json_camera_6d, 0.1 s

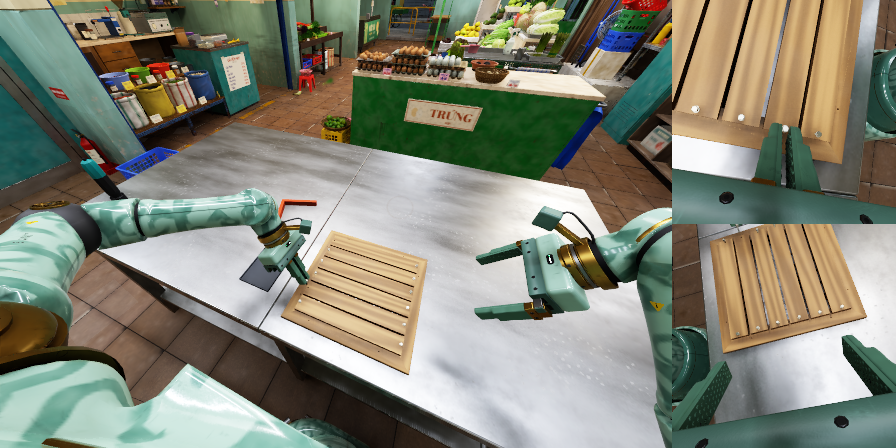R 272 109 410, -54 39 75, 42 -64 64, 110. L -84 136 568, 42 81 40, -39 56 -73, 6. Base. Head 23 46. Camera 561, 0 -70 -72
{"right": {"position": [0.272, 0.109, 0.410], "rotation": [-0.733, -0.656, -0.180, 0.420, -0.645, 0.639], "gripper": 0.110}, "left": {"position": [-0.084, 0.136, 0.568], "rotation": [0.822, -0.149, -0.550, -0.388, 0.561, -0.731], "gripper": 0.006}, "base": [0.000, 0.000, 0.000], "head": [0.404, 0.796]}

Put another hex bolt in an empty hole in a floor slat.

{"right": {"position": [0.272, 0.109, 0.410], "rotation": [-0.733, -0.656, -0.180, 0.420, -0.645, 0.639], "gripper": 0.110}, "left": {"position": [-0.084, 0.142, 0.573], "rotation": [0.820, -0.157, -0.551, -0.385, 0.562, -0.732], "gripper": 0.000}, "base": [0.000, 0.000, 0.000], "head": [0.406, 0.795]}
